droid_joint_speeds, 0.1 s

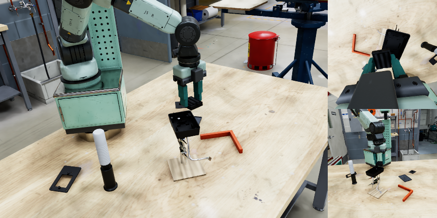R joints -20 43 50 97 -38 58 52, 299 375 263, 0 0 -100, 52 -86 0, 47. Camera 1174 269 727, -87 2 -49, 7 99 -9

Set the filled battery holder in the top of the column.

[0.02, -0.06, -0.23, 0.02, 0.10, -0.11, 0.48, 0.57]
